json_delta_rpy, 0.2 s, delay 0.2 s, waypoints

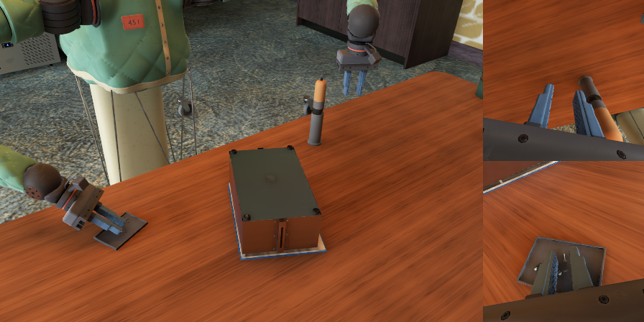R 620 -330 27, 52 61 -59, 75 -66 -1, 18. L 658 422 213, 0 0 -100, -50 -87 0, 28. Camera 1476 -539 791, -68 46 -57, 56 83 0

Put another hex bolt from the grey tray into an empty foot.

{"right": {"position": {"x": -0.6, "y": 2.6, "z": -10.0}, "rotation": {"roll": 0.4, "pitch": -0.3, "yaw": 0.3}, "grip": 0.10}, "left": {"position": {"x": -0.3, "y": -0.3, "z": 0.4}, "rotation": {"roll": -0.2, "pitch": -0.1, "yaw": 0.0}}}
